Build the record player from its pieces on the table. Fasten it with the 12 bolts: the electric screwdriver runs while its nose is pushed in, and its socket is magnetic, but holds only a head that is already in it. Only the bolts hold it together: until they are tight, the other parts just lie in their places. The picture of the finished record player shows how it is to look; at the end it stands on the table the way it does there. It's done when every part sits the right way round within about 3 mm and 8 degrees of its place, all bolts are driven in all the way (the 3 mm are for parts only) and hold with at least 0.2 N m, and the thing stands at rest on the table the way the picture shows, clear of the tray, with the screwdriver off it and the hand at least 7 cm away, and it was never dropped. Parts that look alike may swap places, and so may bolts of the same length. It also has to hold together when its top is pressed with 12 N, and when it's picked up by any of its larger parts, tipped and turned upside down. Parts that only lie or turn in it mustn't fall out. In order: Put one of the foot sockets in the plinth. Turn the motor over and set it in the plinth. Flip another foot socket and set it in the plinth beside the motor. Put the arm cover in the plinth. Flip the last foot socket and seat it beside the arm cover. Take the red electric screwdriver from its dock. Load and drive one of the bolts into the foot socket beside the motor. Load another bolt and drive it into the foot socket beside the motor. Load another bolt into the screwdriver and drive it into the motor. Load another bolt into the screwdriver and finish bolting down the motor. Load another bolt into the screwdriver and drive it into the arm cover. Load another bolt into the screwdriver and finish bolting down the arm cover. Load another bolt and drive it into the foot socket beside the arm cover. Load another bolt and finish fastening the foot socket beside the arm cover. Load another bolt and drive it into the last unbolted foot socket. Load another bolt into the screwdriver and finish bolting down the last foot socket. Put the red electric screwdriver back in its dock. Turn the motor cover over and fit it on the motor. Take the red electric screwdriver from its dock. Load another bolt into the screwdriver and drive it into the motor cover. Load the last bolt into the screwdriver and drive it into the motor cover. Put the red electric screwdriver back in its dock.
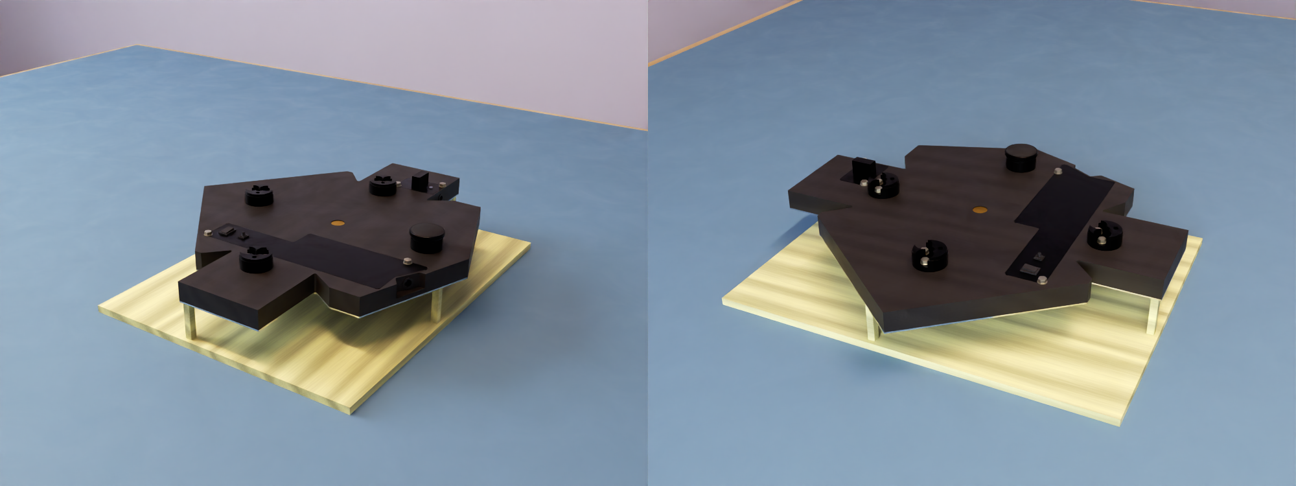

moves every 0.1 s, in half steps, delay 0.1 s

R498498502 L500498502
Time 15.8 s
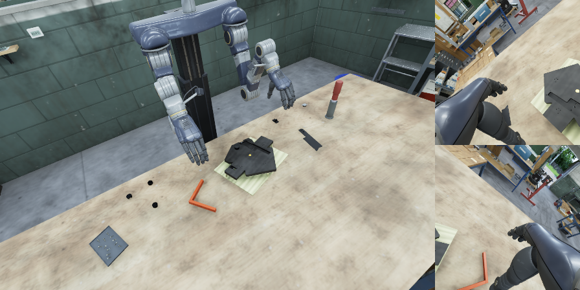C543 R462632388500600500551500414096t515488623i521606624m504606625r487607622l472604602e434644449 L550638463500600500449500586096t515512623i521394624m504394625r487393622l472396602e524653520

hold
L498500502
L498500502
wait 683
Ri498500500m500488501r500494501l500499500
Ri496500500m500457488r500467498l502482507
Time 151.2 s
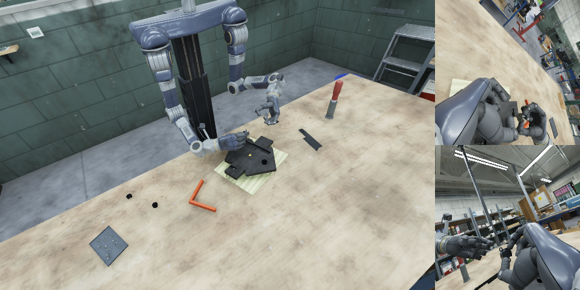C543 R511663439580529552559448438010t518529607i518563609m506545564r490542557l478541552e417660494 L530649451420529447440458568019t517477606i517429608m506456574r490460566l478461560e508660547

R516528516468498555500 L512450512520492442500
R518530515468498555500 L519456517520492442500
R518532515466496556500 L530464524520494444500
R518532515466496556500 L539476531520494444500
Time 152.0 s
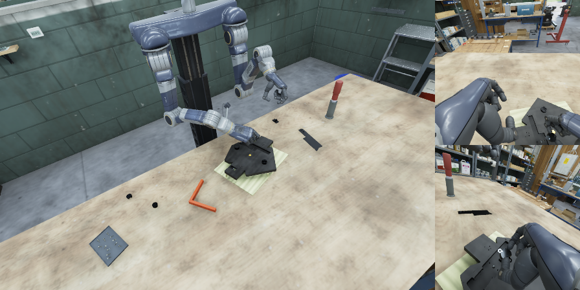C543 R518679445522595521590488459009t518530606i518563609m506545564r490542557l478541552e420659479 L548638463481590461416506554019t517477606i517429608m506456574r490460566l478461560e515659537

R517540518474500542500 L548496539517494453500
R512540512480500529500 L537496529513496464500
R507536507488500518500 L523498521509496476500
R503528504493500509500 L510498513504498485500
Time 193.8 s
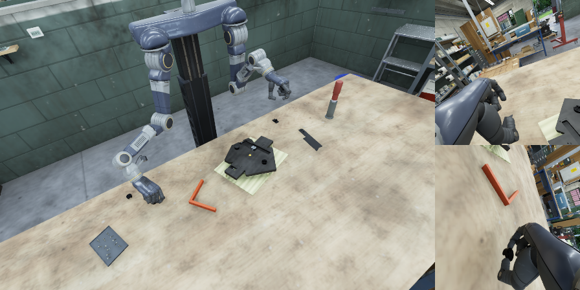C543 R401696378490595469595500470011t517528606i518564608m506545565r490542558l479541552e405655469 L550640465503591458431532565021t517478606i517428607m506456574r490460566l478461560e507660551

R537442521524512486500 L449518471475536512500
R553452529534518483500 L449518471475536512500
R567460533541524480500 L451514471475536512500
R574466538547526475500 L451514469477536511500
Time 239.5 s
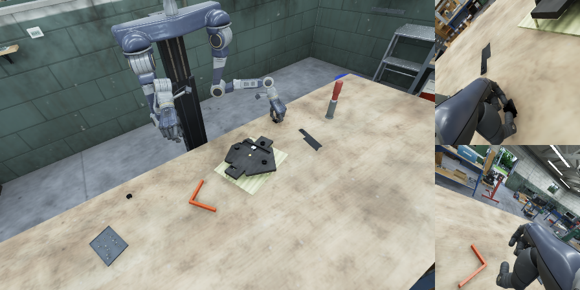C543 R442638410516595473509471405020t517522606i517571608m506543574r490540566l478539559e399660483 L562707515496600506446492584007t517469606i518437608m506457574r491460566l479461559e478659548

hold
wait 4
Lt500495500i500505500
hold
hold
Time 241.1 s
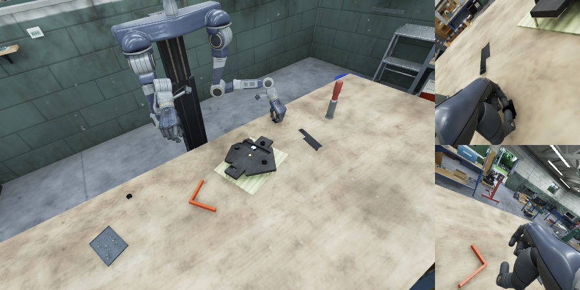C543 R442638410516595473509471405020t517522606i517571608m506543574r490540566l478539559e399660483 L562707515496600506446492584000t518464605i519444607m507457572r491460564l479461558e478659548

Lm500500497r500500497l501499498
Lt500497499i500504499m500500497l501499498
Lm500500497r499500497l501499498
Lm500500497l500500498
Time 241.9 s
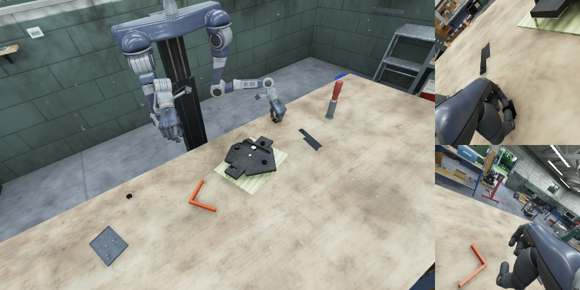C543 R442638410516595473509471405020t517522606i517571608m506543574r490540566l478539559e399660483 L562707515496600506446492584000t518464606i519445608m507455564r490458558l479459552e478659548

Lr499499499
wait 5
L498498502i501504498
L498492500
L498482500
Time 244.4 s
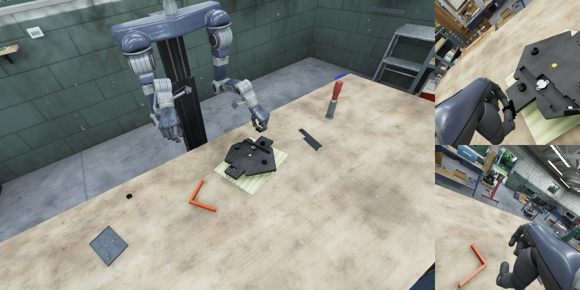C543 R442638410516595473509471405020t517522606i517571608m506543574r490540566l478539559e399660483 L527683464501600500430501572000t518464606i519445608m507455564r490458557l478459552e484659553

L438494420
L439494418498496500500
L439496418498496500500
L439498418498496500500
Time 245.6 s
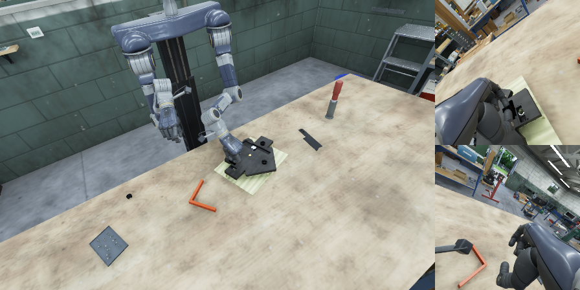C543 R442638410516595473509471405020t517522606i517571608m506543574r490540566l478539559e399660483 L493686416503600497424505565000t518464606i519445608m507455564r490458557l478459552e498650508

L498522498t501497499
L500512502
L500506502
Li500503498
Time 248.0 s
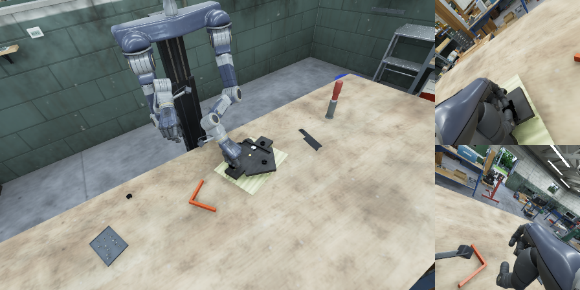C543 R442638410516595473509471405020t517522606i517571608m506543574r490540566l478539559e399660483 L492690415503600496424505565000t518464606i519445608m507455564r490458557l478459552e498650508

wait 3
L501500504
L501506504499502504500
L499512504497502508500
L499514506498502510500
L501510504497502507500
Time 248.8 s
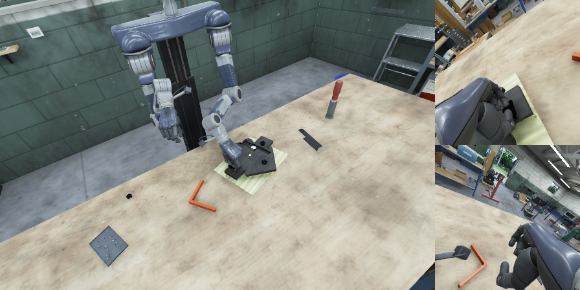C543 R442638410516595473509471405020t517522606i517571608m506543574r490540566l478539559e399660483 L492692416498600495425502566000t518464606i519445608m507455564r490458557l478459552e498651510

L502506502
L501504504
L501504504
L500502502
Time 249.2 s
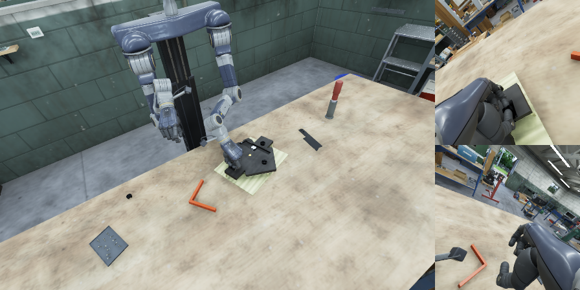C543 R442638410516595473509471405020t517522606i517571608m506543574r490540566l478539559e399660483 L492693416497600494425502566000t518464606i519445608m507455564r490458557l478459552e499652511

L504500497
L504500497498500500500
L502500500495500497500
L503500504493500495500
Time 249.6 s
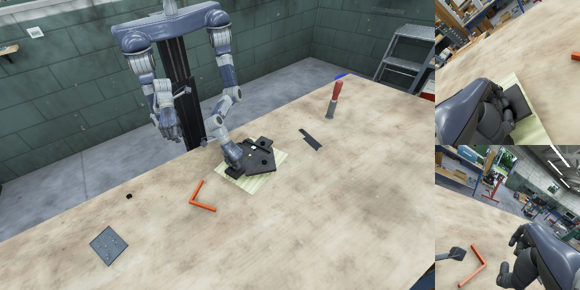C543 R442638410516595473509471405020t517522606i517571608m506543574r490540566l478539559e399660483 L493694415498600493425503566000t518464606i519446607m507455564r490458557l478459552e499652511

L505500505495500497500t500497499
L505500507501500496500
L501502506509500493500
L498502502511500490500
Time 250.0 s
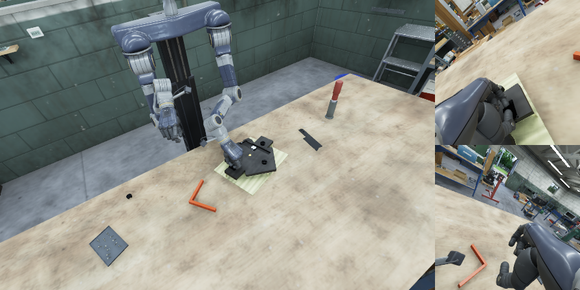C543 R442638410516595473509471405020t517522606i517571608m506543574r490540566l478539559e399660483 L493694416502600494425506566000t518465606i519445607m507455564r490458557l478459552e498652511

L494500503
L492498503
L494500501
L496500499
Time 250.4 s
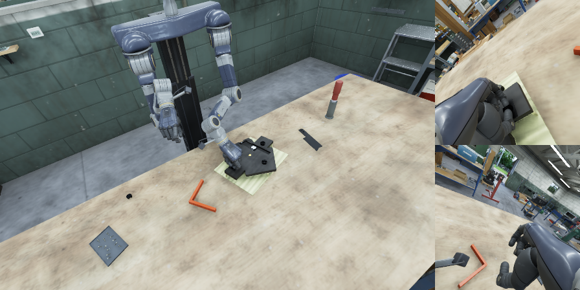C543 R442638410516595473509471405020t517522606i517571608m506543574r490540566l478539559e399660483 L493694416505600496425506566000t518464606i519445608m507455564r490458557l478459552e498651510

L499500496
L501500496
L504498499
L507498503
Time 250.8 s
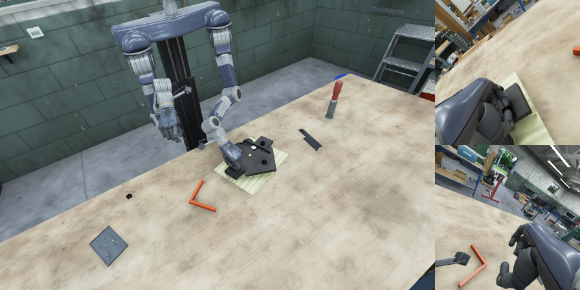C543 R442638410516595473509471405020t517522606i517571608m506543574r490540566l478539559e399660483 L493694415505600496425506566000t517465606i519446607m507455564r490458557l478459552e498651509

L505498505
L503498506t501496499
L499498506
L497500505
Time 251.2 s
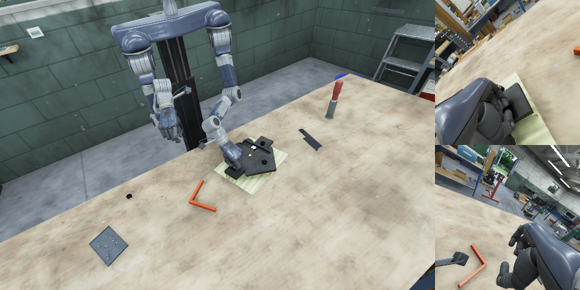C543 R442638410516595473509471405020t517522606i517571608m506543574r490540566l478539559e399660483 L493694416505600496425506566000t518464607i519445607m507455564r490458557l478459552e498651510

L498500500t501496498
L500500498
hold
hold
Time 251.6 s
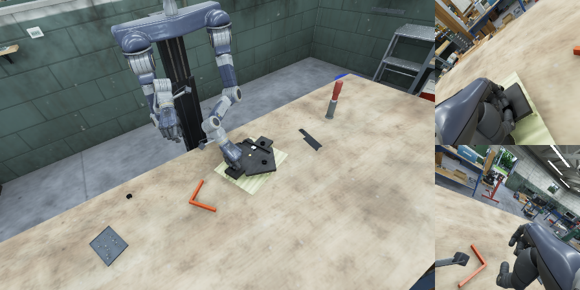C543 R442638410516595473509471405020t517522606i517571608m506543574r490540566l478539559e399660483 L493694416505600496425506566000t518464606i519445607m507455564r490458557l478459552e498651510

hold
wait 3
Lt500497499i500502499
Lt500499500i500501500
Lt500501500i500499500
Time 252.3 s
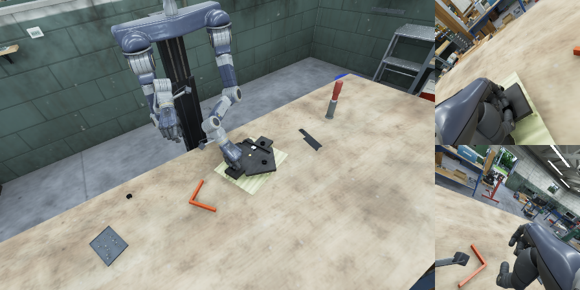C543 R442638410516595473509471405020t517522606i517571608m506543574r490540566l478539559e399660483 L493694415505600496425506566000t518465606i519445607m507455564r490458557l478459552e498651510

Lt500503500i500497500
Lt501504501i500496500
Lt500504500i499496500
Lt500503501
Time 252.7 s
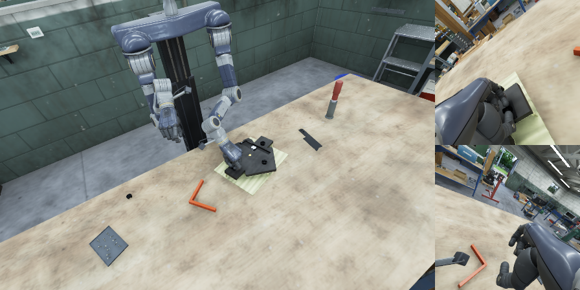C543 R442638410516595473509471405020t517522606i517571608m506543574r490540566l478539559e399660483 L493694415505600496425506566005t518468607i519442608m507455564r490458557l478459552e498651509

Lt500502500i500499500
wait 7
L500496502
L500492502t500500499
L500484502t500498500i499498500m500501503r500500502l500501502
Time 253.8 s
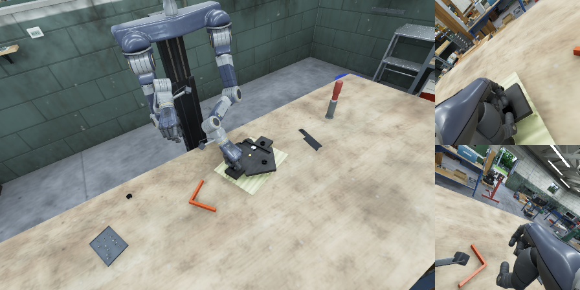C543 R442638410516595473509471405020t517522606i517571608m506543574r490540566l478539559e399660483 L493694415505600496425506566007t518470607i519440608m507455564r490458557l478459552e498651509

L501474504m500501506r500501504l500500503
L501464504m500501507l500501504
L501458504i500499500m500500506
L500460502m500500502r500500502
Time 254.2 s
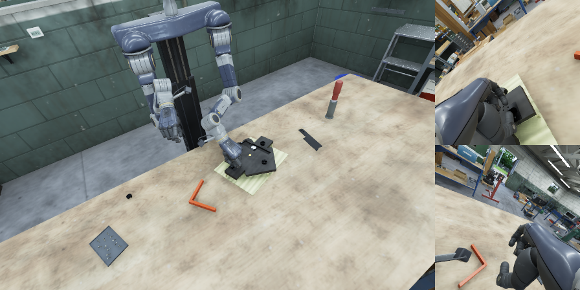C543 R442638410516595473509471405020t517522606i517571608m506543574r490540566l478539559e399660483 L493688416505600496425506566006t518468607i518438608m507457570r490459561l478460555e498650509

L500466500m500500502r500500502l500500502
L500480500m499500502r500500502
L500492502r500500502
Lr500500502l500500501
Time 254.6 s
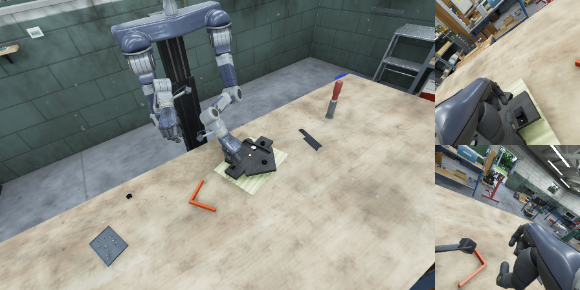C543 R442638410516595473509471405020t517522606i517571608m506543574r490540566l478539559e399660483 L493682415505600496425506566006t518468607i518438608m506457573r490459563l478460558e498650508

Lr500500502
hold
Lr500501501l501501501
hold
L500498502
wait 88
R494504501500498502500 L500492502
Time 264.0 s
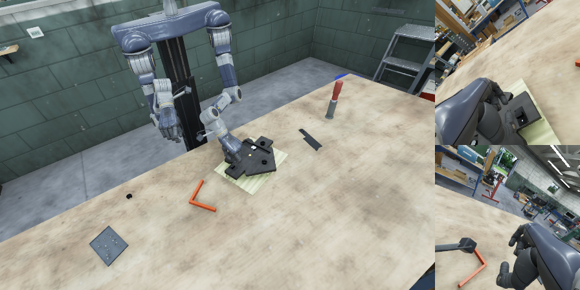C543 R442638410516595473509471405020t517522606i517571608m506543574r490540566l478539559e399660483 L493682416505600496425506566006t518468607i518438608m506457574r490460566l479461559e498650508

R486510500500494502500 L501480504
R473522498499490506500 L505462507498500498500
R457534498498484510500 L510440513
R443544496498480512500 L515422518496500499500
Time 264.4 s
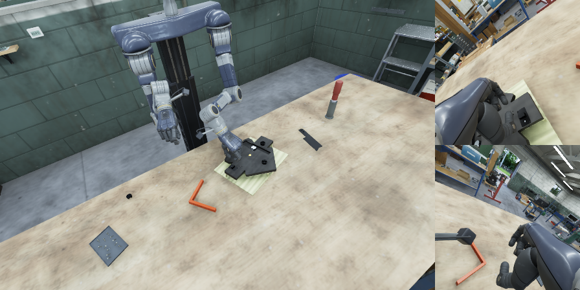C543 R437642409514595473515471405020t517522606i517571608m506543574r490540566l478539559e397660492 L494676416505600495425507566006t518468607i518438608m506457574r490460566l479461559e499649507

R430552492498476514500 L522408523492500497500
R421558487498472516500 L524402527491500495500e519490491
R417558486498472516500 L524398527493500495500
R417560484498472516500 L527404530493500495500
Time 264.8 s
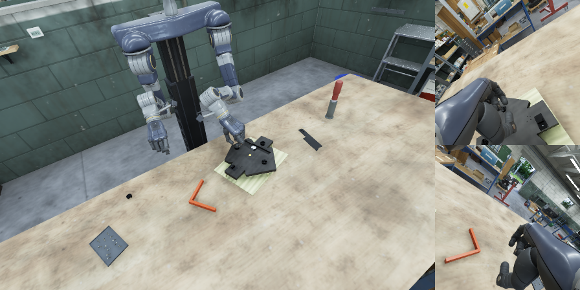C543 R421654407508596475536473411020t517522606i517571608m506543574r490540566l478539559e400659503 L498655421508599489426513566006t518468607i518438608m506457574r490460566l479461559e502648506

R419560484496470517500 L530418538493500495500
R421558485497470519500 L538436549491500495500
R423556485499472518500 L547456560493500497500
R425556485498472516500 L555476571493500497500
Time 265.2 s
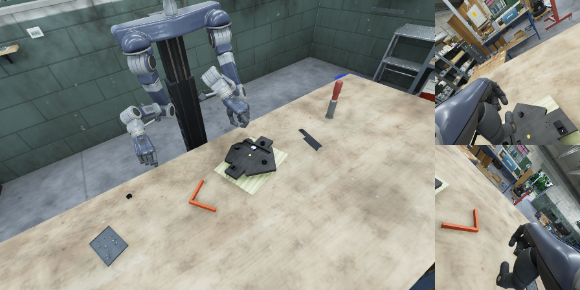C543 R403667403502597475558478421020t517522606i517571608m506543574r490540566l478539559e402659498 L506639430511598483426520565006t518468607i518438608m506457574r490460566l479461559e505648508

R427558484499472518500 L560492578493500497500
R427558484497472519500 L563500584493498497500
R425558487497470519500 L565502585495498497500
R423560487499470518500 L567502585495500497500
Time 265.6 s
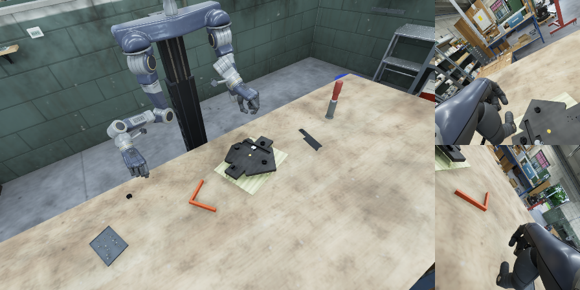C543 R386681399495596473576486436020t517522606i517571608m506543574r490540566l478539559e400660488 L520637447513597478426524563006t518468607i518438608m506457574r490460566l479461559e505655525

R423562483499472518500 L573502584493500495500
R429558484498474516500 L568504577493500497500
R437550487498478514500 L558504564495500497500
R452536489500482512500 L543504548
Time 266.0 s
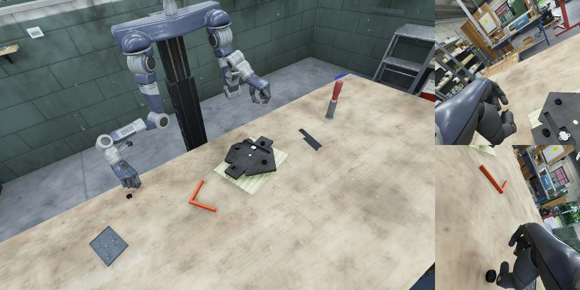C543 R370694395489595470588495453020t517522606i517571608m506543574r490540566l478539559e394658477 L535638464515595474427528562006t518468607i518438608m506457574r490460566l479461559e496659540

R467524495499488508500 L529502532498500498500
R484512500499494504500 L517500518
R494504503
L501500504
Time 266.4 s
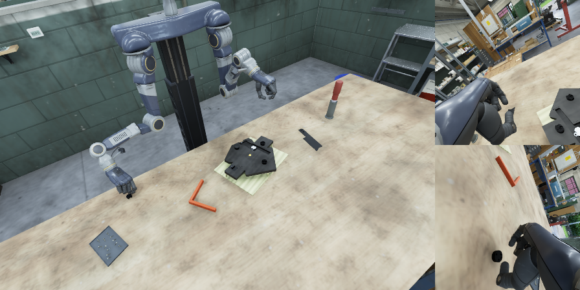C543 R364699394487594469592499461020t517522606i517571608m506543574r490540566l478539559e392658474 L540638469516595473428530562006t518468607i518438608m506457574r490460566l479461559e494660543

R500498502500500502500
hold
R500498502
hold
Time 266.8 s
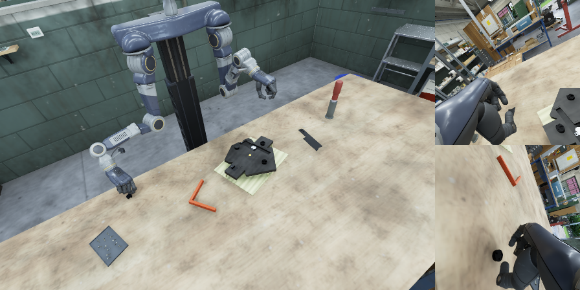C543 R363699394486594469592500461020t517522606i517571608m506543574r490540566l478539559e392658474 L540638469516595473428530562006t518468607i518438608m506457574r490460566l479461559e494660543

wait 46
R500504502
R500512500
R500520498
R501526496
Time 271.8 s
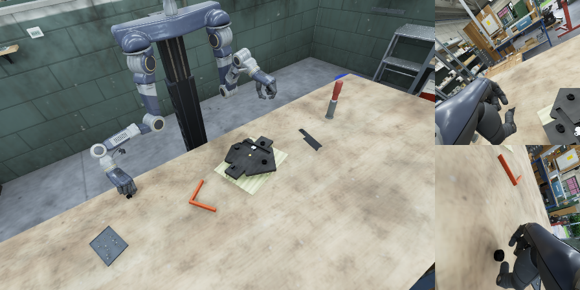C543 R363702393487594469592500461020t517522606i517571608m506543574r490540566l478539559e392658474 L540638469516595473428530562006t518468607i518438608m506457574r490460566l479461559e494660543

R499528496
R500524498
R500518500
R500510500
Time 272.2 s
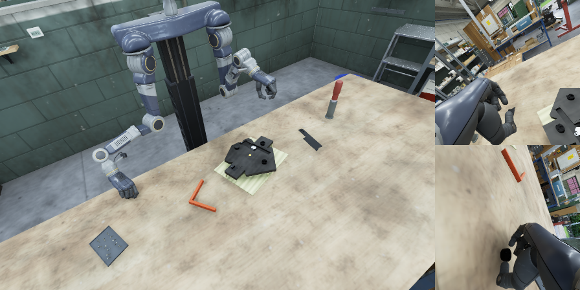C543 R363707392487594469592500461020t517522606i517571608m506543574r490540566l478539559e392657473 L540638469516595473428530562006t518468607i518438608m506457574r490460566l479461559e494660543

R498504500
hold
hold
R500500502
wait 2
Rt501505500i501495500
hold
